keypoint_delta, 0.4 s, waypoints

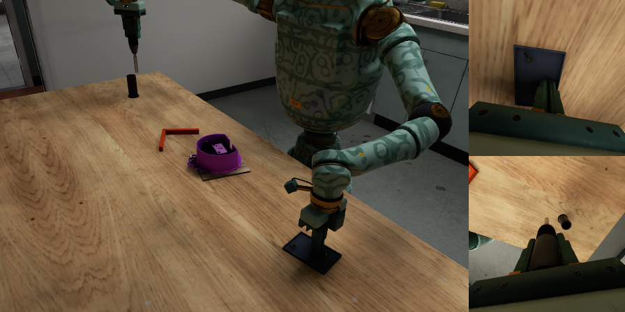R -386 363 1507, 1 100 0, -94 1 34, 37. L 209 632 656, 0 100 0, 74 0 67, 3. Base. Camera 649, 1 52 86, 100 -2 0

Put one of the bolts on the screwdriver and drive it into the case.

R573500393508495490528504483 L491466564431487544440486547 B500500500
